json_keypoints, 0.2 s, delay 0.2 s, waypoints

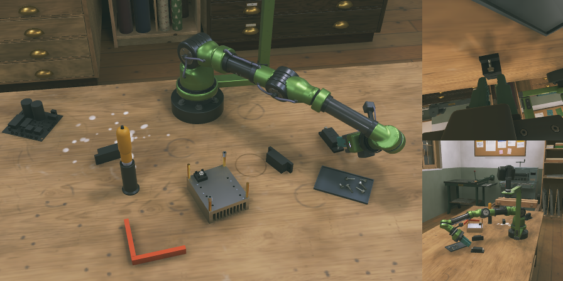R 281 394 58, -74 -18 -64, 23 -97 1, 16. Camera 1372 -139 1070, -74 10 -66, 13 99 0
{"arm": {"points": [369.9, 415.1, 135.1, 276.5, 410.9, 57.7, 284.7, 376.2, 58.1]}}

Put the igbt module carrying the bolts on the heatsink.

{"arm": {"points": [365.6, 412.8, 140.1, 274.5, 409.5, 60.1, 282.6, 374.7, 60.2]}}
